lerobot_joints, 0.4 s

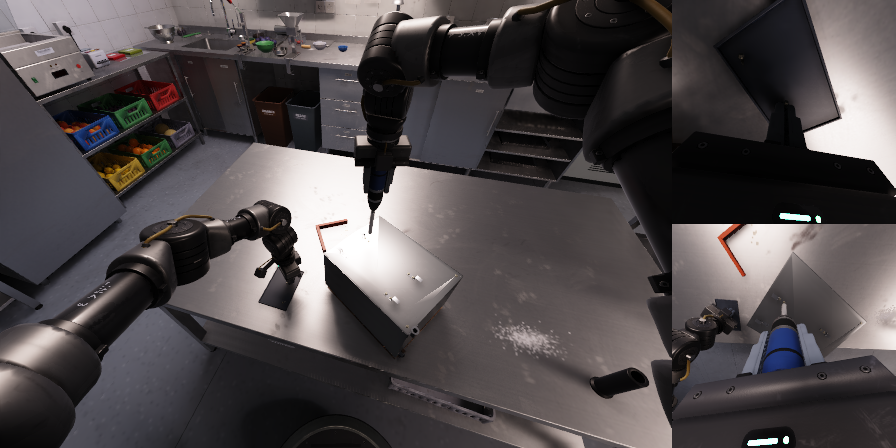R joints 115 4 -119 72 -72 32 -23, 605 -98 1144, 1 0 -100, 0 -100 0, 37. L joints 65 8 -94 47 -68 -13 69, 579 150 776, -1 0 -100, 85 53 0, 3. Torso joints 829. Base. Camera 131 0 1525, 68 0 -73, -1 -100 0
{"right_j1.pos": 115.3, "right_j2.pos": 3.8, "right_j3.pos": -119.0, "right_j4.pos": 72.1, "right_j5.pos": -72.0, "right_j6.pos": 31.8, "right_j7.pos": -23.2, "right_grip.pos": 33, "left_j1.pos": 65.1, "left_j2.pos": 8.4, "left_j3.pos": -93.5, "left_j4.pos": 47.3, "left_j5.pos": -68.0, "left_j6.pos": -13.0, "left_j7.pos": 69.0, "left_grip.pos": 2, "t1.pos": 828.8, "forward.pos": 0.0, "left.pos": 0.0, "turn_left.pos": 0.0}

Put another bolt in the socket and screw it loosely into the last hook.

{"right_j1.pos": 115.4, "right_j2.pos": 3.8, "right_j3.pos": -119.0, "right_j4.pos": 72.2, "right_j5.pos": -72.1, "right_j6.pos": 31.8, "right_j7.pos": -23.2, "right_grip.pos": 0, "left_j1.pos": 65.1, "left_j2.pos": 8.4, "left_j3.pos": -93.6, "left_j4.pos": 47.1, "left_j5.pos": -68.0, "left_j6.pos": -12.9, "left_j7.pos": 68.8, "left_grip.pos": 0, "t1.pos": 828.9, "forward.pos": 0.0, "left.pos": 0.0, "turn_left.pos": 0.0}
